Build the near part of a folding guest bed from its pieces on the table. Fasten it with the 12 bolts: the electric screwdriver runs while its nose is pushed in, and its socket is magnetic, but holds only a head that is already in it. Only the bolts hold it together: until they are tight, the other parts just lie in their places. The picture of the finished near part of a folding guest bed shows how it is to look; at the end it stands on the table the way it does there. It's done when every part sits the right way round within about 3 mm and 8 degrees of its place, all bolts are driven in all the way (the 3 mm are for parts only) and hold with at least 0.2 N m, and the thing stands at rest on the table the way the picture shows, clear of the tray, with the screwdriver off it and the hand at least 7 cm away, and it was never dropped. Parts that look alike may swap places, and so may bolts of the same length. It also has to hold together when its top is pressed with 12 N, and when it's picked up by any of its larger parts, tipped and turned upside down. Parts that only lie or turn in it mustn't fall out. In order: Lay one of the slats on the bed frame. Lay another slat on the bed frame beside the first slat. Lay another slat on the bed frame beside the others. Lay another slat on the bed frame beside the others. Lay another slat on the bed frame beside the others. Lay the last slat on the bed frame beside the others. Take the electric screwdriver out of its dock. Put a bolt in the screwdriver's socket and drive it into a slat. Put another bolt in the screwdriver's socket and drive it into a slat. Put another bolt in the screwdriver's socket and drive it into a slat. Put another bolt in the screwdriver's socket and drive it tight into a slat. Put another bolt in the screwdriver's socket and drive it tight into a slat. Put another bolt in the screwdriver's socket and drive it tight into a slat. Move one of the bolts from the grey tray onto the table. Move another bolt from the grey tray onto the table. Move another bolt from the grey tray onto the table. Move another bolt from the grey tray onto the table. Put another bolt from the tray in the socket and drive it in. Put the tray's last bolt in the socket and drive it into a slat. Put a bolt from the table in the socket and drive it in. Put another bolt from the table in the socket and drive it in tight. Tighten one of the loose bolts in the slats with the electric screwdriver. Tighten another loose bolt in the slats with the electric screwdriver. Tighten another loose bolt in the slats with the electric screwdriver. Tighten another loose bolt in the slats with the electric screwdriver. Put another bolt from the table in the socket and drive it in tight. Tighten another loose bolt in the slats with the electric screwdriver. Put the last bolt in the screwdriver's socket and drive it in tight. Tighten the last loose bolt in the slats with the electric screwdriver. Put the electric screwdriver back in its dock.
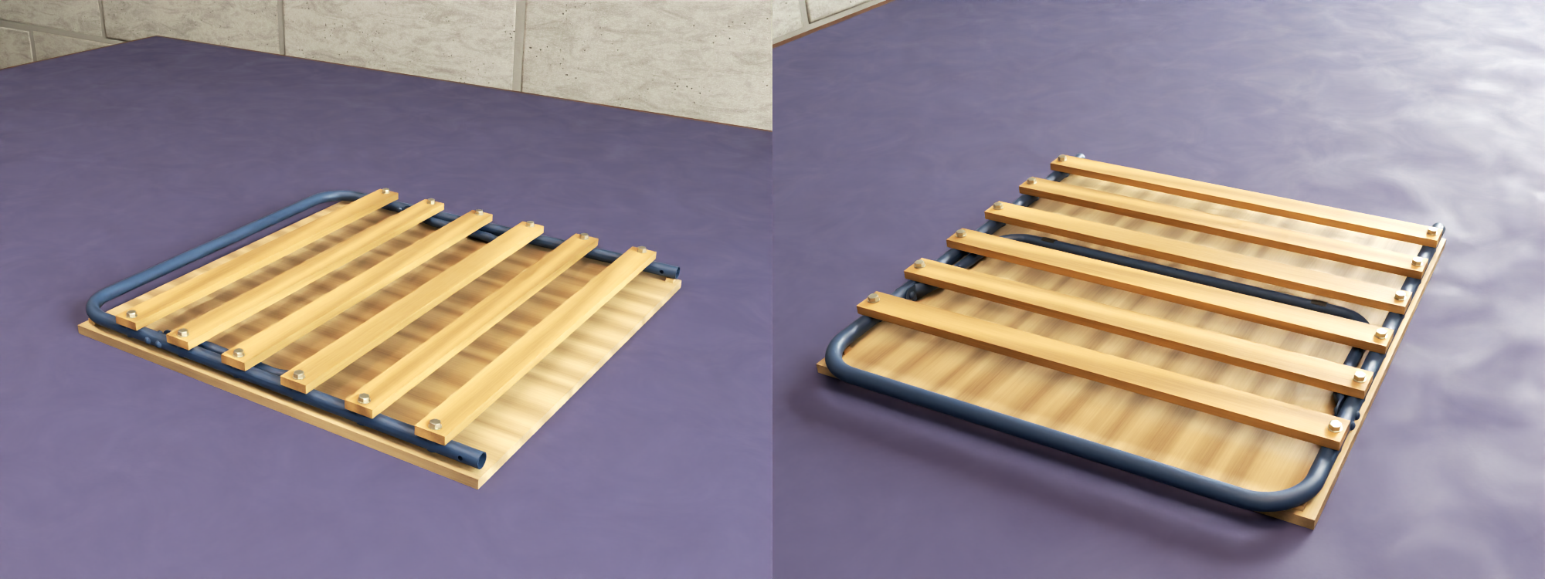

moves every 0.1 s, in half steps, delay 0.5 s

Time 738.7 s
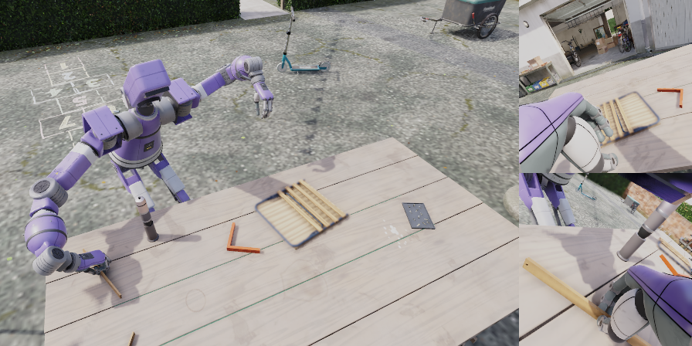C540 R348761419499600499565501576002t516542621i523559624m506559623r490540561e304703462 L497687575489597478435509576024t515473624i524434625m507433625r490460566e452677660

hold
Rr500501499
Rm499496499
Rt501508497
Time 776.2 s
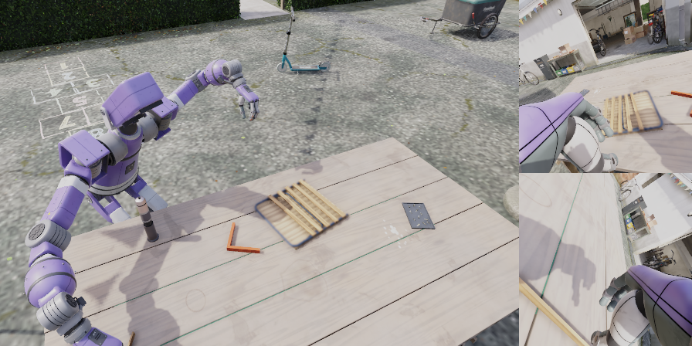C540 R396741330497591459600501494038t515521624i524573625m507573625r490540566e332700409 L482687569495597476418509556024t515473624i524434625m507433625r490460566e416676640

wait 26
R500504500t500501500i500498500m500499500
R497522499t500503500i500499500
R494542496t501508499i500497500m500496499r500501498
R493558494t501513498i499495500m499494499r500500497
R492562493t501509498r500500497
R494556496t500510498i499494499m500494499r500500497
R496546500t500504500m500497500r500500497
R497536499t500506499i500495499m500496499r500500497
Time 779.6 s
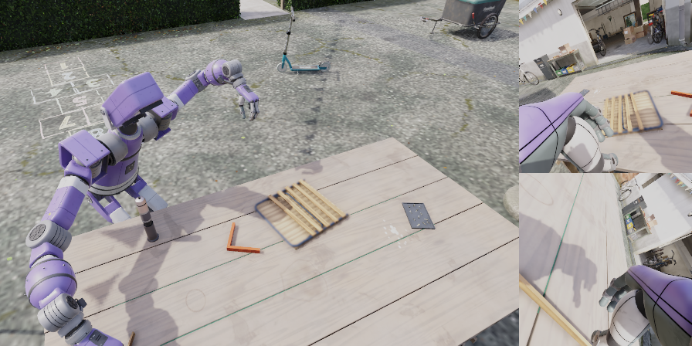C540 R395746329497591459600501494033t515524624i524572625m507571625r490540565e332702409 L482687569495597476418509556024t515473624i524434625m507433625r490460566e416676640

R498528501t500506498i500496499m500495499r500501497
R500514500t500506498i500496499m500495499r500501497
Rt499489503i501503501m500504502r500499506
R500500500t499486504i501504502
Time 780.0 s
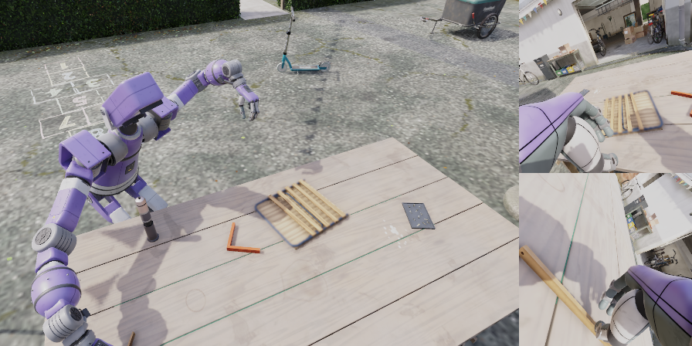C540 R394757328497591459600501494014t516536622i523565624m506564624r490540561e334706410 L482687569495597476418509556024t515473624i524434625m507433625r490460566e416676640

Rt499489503i501502502m500504502r500500507
Rt500497501i500498501
Rt500504500i499500500m500499500r500500501
Rt501511498i499497499m500495499r500500498
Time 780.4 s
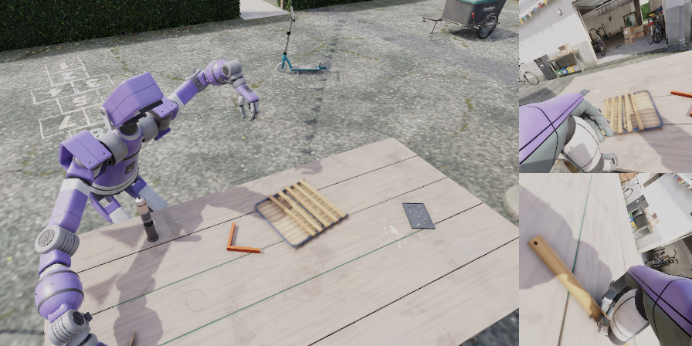C540 R394761328497591459600501494008t516539621i523562624m506561623r490541560e335708410 L482687569495597476418509556024t515473624i524434625m507433625r490460566e416676640

Rt501516496i499494498m500493497r500500497
Rt501514495i500494498m500493497r500500497
Rt500505498i500497499m500497499r500500497
Rt500505498i500497499m500497499r500500497
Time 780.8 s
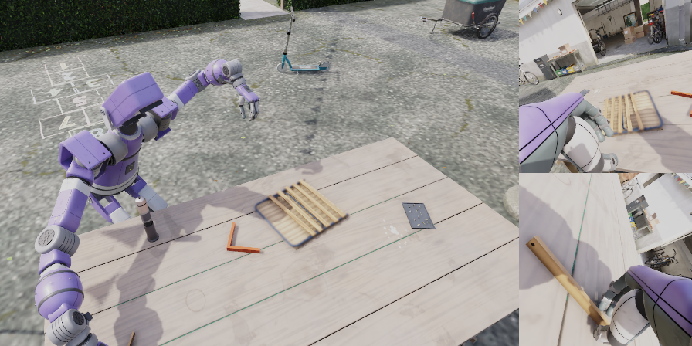C540 R394761329497591459600501494020t515529624i523564626m506565625r490540566e335708410 L482687569495597476418509556024t515473624i524434625m507433625r490460566e416676640

Rr500500497
Rm500497499r500500497
Rt501506498i500496499r500501497
Rm500496499r500501497
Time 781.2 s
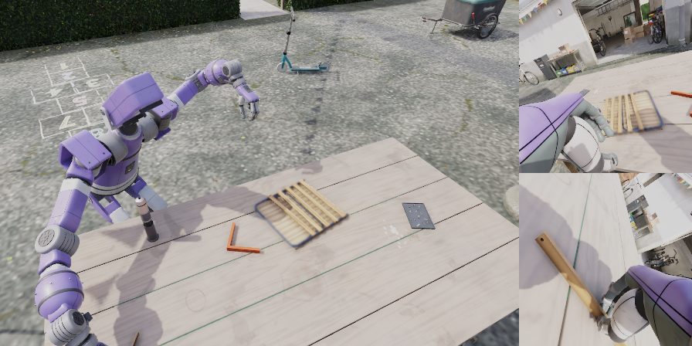C540 R394761329497591459600501494003t516542621i523559624m506559623r490540563e335708410 L482687569495597476418509556024t515473624i524434625m507433625r490460566e416676640

hold
Ri499496499r500501498
Rt500507498
Rr500502499
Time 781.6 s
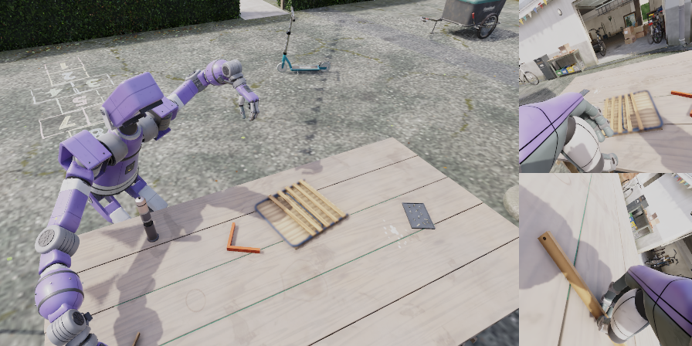C540 R394761329497591459600501494002t516542621i523559624m506558623r490541559e335708410 L482687569495597476418509556024t515473624i524434625m507433625r490460566e416676640

hold
Ri499495499m499496499
hold
Rm500495498
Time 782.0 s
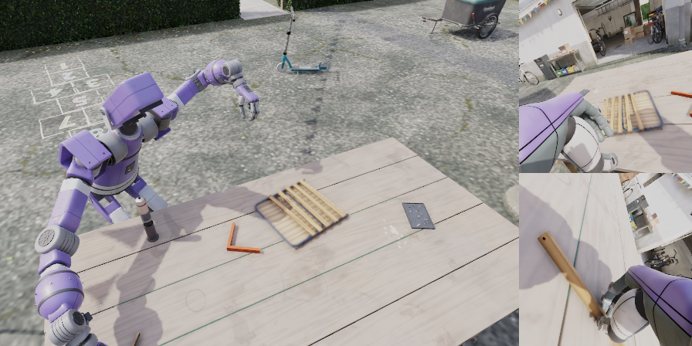C540 R394761329497591459600501494002t516542621i523558624m506558624r490542556e335708410 L482687569495597476418509556024t515473624i524434625m507433625r490460566e416676640

Rt501508497
Ri500495498
hold
hold
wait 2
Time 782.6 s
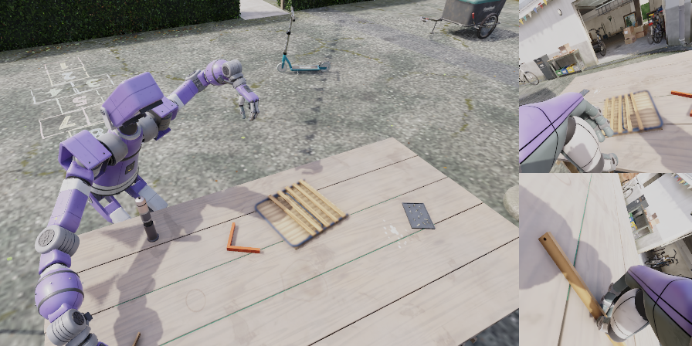C540 R394761329497591459600501494001t516542622i523558625m506557624r490543556e335708410 L482687569495597476418509556024t515473624i524434625m507433625r490460566e416676640

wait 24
Ri499494498
hold
R503498501500498500500
R510480506
R519458513500496500500
R531440523500496500500i499495498
R545434534500494500500
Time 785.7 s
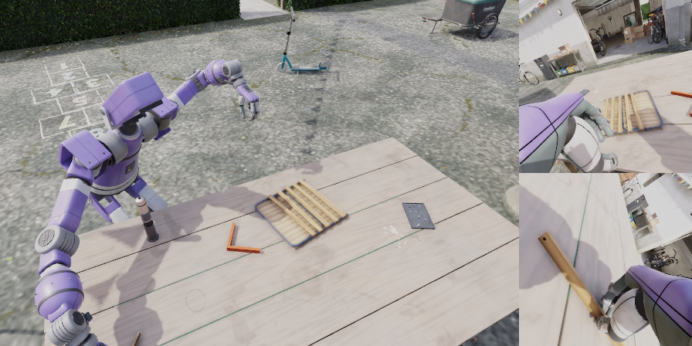C540 R394761329497591459600501494001t516541622i523558624m507557624r490543556e335708410 L482687569495597476418509556024t515473624i524434625m507433625r490460566e416676640

R554434539500492500500e499474494
R561436544502490499500
R561440549502490499500
R562442552500490500500
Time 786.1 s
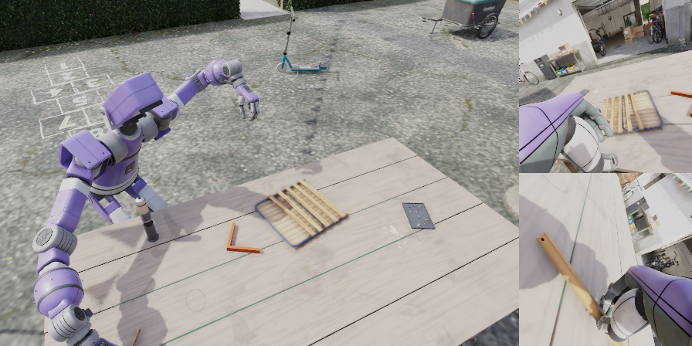C540 R398753331498591459600501497001t516541622i523557624m507557624r490543556e333706410 L482687569495597476418509556024t515473624i524434625m507433625r490460566e416676640

R566444555500490500500
R567446557500488500500
R565448558501488502500
R564448560503488501500
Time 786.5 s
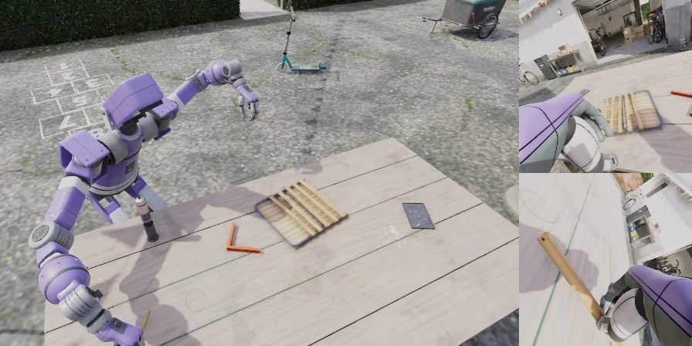C540 R410740340501591459600501503001t516541622i523557624m507557624r490543556e334701409 L482687569495597476418509556024t515473624i524434625m507433625r490460566e416676640

R562448561502488499500
R561448562500486500500
R559448563500486500500
R556448562500488500500e538476506
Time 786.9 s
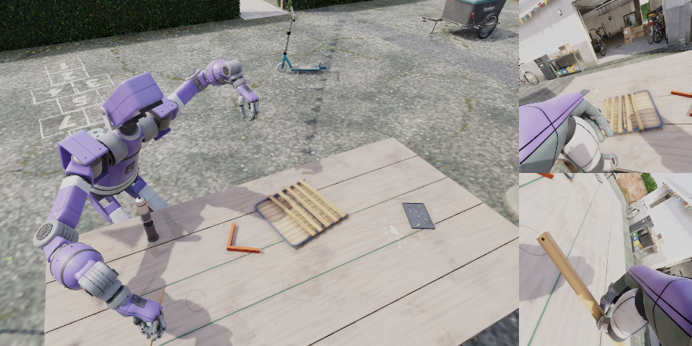C540 R424728352503591459599501511001t516541622i523557624m507557624r490543556e341699409 L482687569495597476418509556024t515473624i524434625m507433625r490460566e416676640

R555446565500486500500
R552448564500486500500
R552448568502486499500
R550446567502486499500
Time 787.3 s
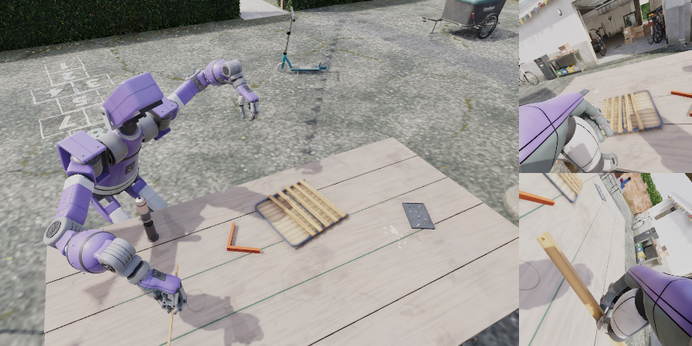C540 R437718365507591460598501520001t516541622i523557624m507557624r490543556e349696409 L482687569495597476418509556024t515473624i524434625m507433625r490460566e416676640

R549444570500484500500
R547446571500484500500
R542448573500484500500
R538446575500484500500
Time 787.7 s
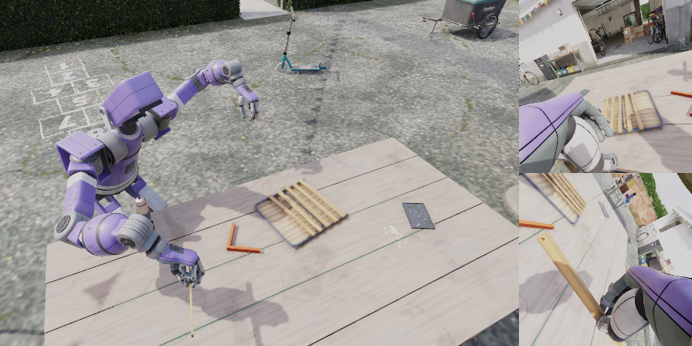C540 R449706379511592461595501530001t516541622i523557624m507557624r490543556e358691411 L482687569495597476418509556024t515473624i524434625m507433625r490460566e416676640

R535444574500484500500
R532444576500484500500e537462522
R525444577500482500500 Le502502499
R516446572500484500500
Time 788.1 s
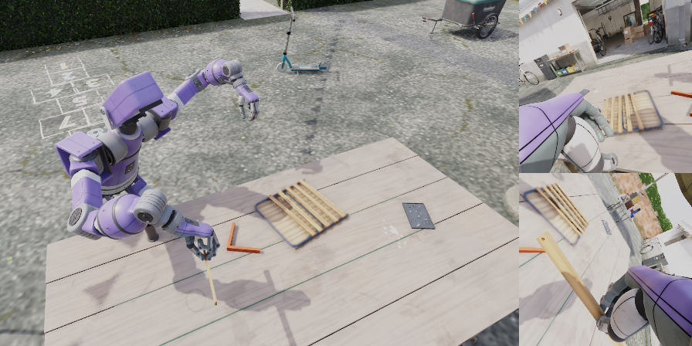C540 R459695394515592463591501541001t516541622i523557624m507557624r490543556e368686415 L482687569495597476418509556024t515473624i524434625m507433625r490460566e416676640

R510452564502486499500
R505468548502488499500
R505478529
R502492508500498500500
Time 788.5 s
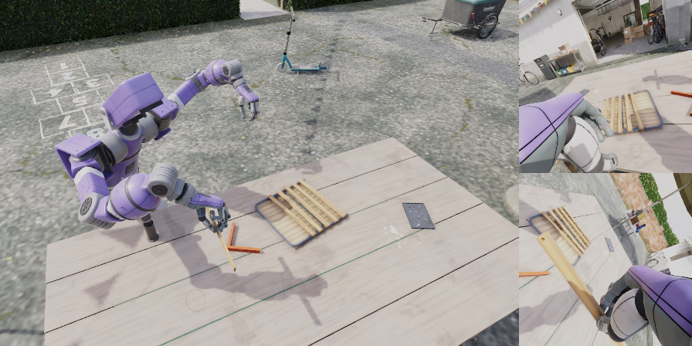C540 R465683410519592465586502551001t516541622i523557624m507557624r490543556e376678420 L482688569495597476418509556024t515473624i524434625m507433625r490460566e416677639

R500500500
hold
hold
B500501500
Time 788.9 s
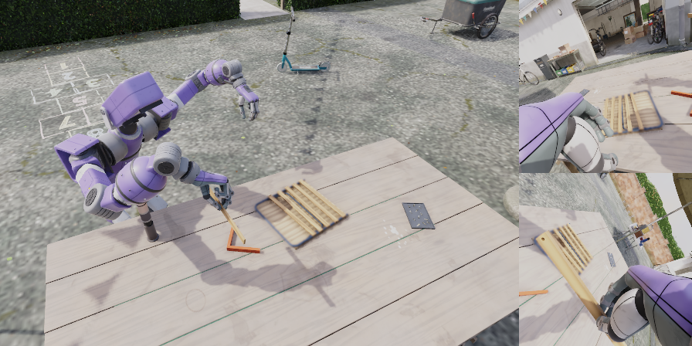C540 R467675421523592467581501559001t516541622i523557624m507557624r490543556e380674423 L482687569495597476418509556024t515473624i524434625m507433625r490460566e416676640

B501504500
B501507500
B502511500
B503515500
B504520500
B504523500
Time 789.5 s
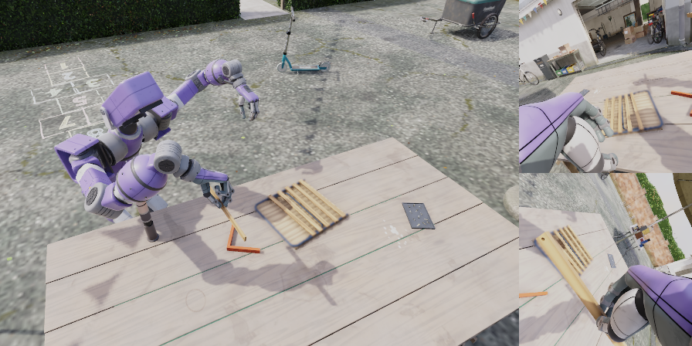C540 R467675421523592467581501558001t516541622i523557624m507557624r490543556e380674423 L482687569495597476418509556024t515473624i524434625m507433625r490460566e416676640

B505526500
B505529500
B506531499
B506533499
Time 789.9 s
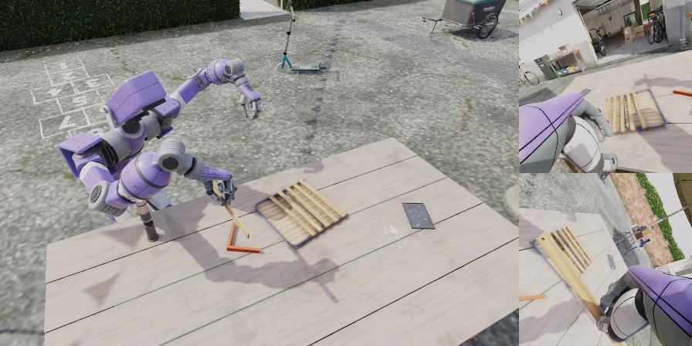C540 R471675424523592467581501558001t516541622i523557624m507557624r490543556e384674428 L486687573495597476418509556024t515473624i524434625m507433625r490460566e420676645

B507536500
B507538500
B507539500
B507538500
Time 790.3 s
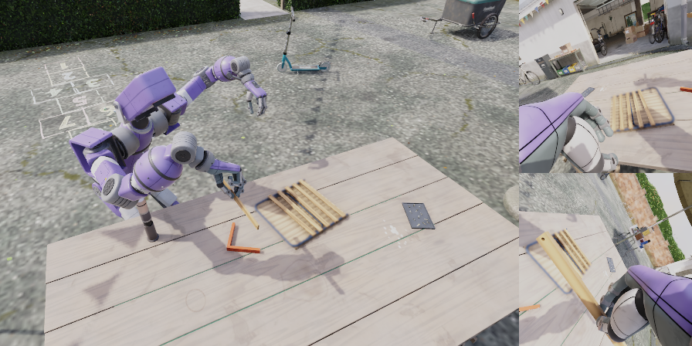C540 R478675433523592467581501558001t516541622i523557624m507557624r490543556e392674437 L493687582495597476418509556024t515473624i524434625m507433625r490460566e428676654

B507539500
B507539500
B507539500
B507538500
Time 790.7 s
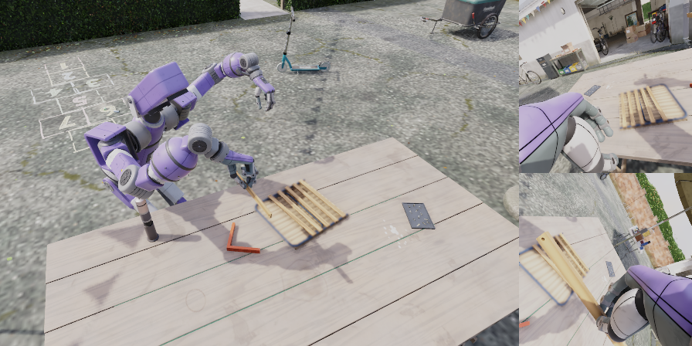C540 R488675445523592467581501558001t516541622i523557624m507557624r490543556e402674449 L504687594495597476418509556024t515473624i524434625m507433625r490460566e439676666

B507537499
B507535499
B507534500
B506532500
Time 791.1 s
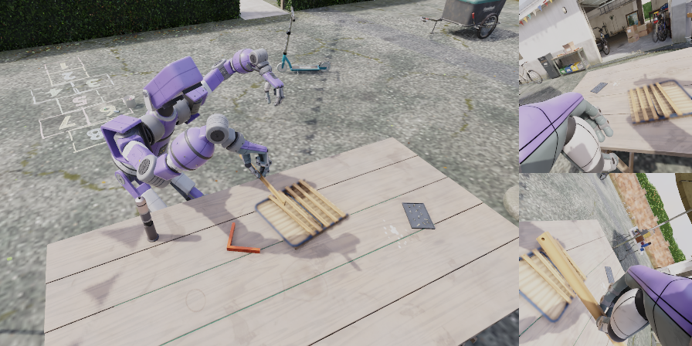C540 R499675458523592467581501558001t516541622i523557624m507557624r490543556e413674462 L515687607495597476418509556024t515473624i524434625m507433625r490460566e449676679

B505529500
B505526500
B504522500
B504519500
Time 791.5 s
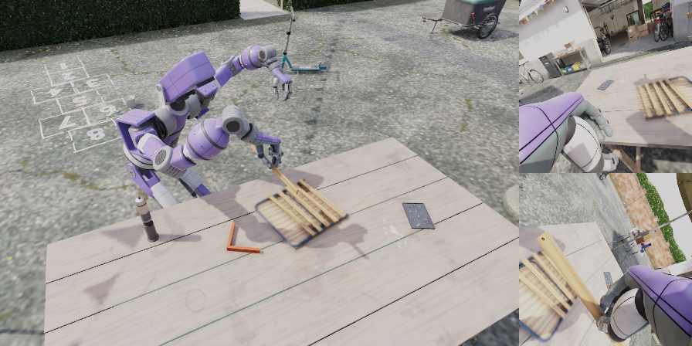C540 R509675470523592467581501558001t516541622i523557624m507557624r490543556e423674474 L525687618495597476418509556024t515473624i524434625m507433625r490460566e460676691

B503515500
B502512500
B501508500
hold
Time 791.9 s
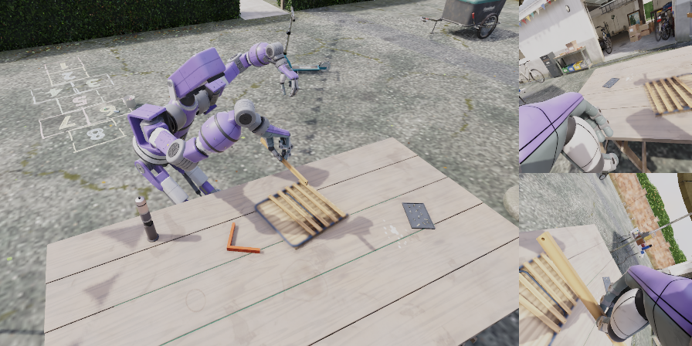C540 R517675479523592467581501558001t516541622i523557624m507557624r490543556e431674483 L533687628495597476418509556024t515473624i524434625m507433625r490460566e467676699

hold
hold
hold
hold
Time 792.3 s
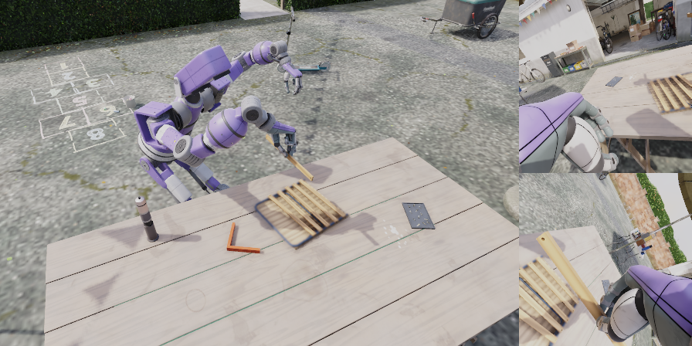C540 R521675484523592467581501558001t516541622i523557624m507557624r490543556e434674487 L537688632495597476418509556024t515473624i524434625m507433625r490460566e471676703

hold
hold
hold
Ri499494498
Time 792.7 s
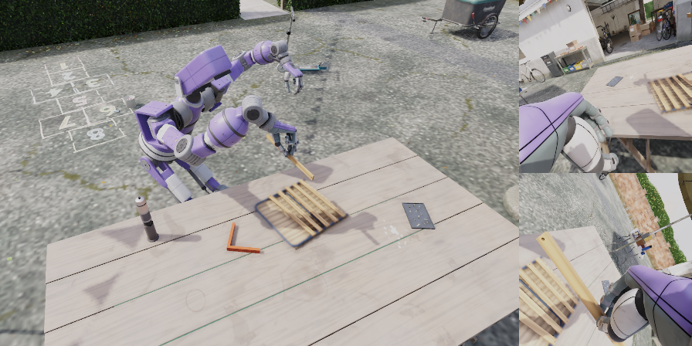C540 R521675484523592467581501558001t516541622i523557624m507557624r490543556e434674487 L537687632495597476418509556024t515473624i524434625m507433625r490460566e471676703

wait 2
R500502500t501508497
R500520500
R500542500
R500568500
